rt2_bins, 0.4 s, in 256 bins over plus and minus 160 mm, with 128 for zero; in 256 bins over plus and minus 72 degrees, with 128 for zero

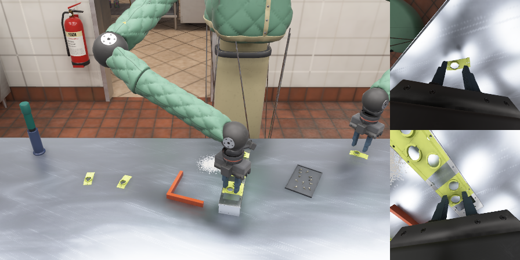R 746 -115 58, 0 1 -100, 60 80 1, 33. L 489 416 39, 0 -1 -100, 80 59 0, 37. Base. Camera 1618 -223 877, -83 -1 -56, -1 100 0

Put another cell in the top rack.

0 126 116 141 128 128 125 178 128 128 128 128 128 128 169 128 128 128
